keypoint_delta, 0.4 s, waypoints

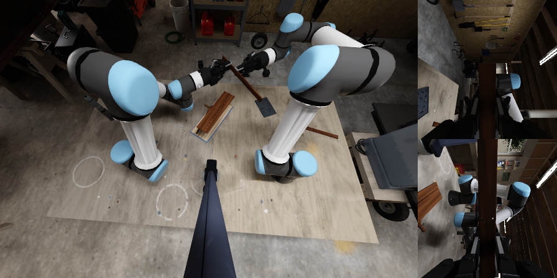R 149 501 560, -86 0 -51, 0 -100 0, 23. L 85 501 583, 86 0 52, 0 -100 0, 23. Camera 839, 0 93 37, 100 0 0

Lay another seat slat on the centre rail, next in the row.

R500500500500491500500509500 L500500500500510501500490501
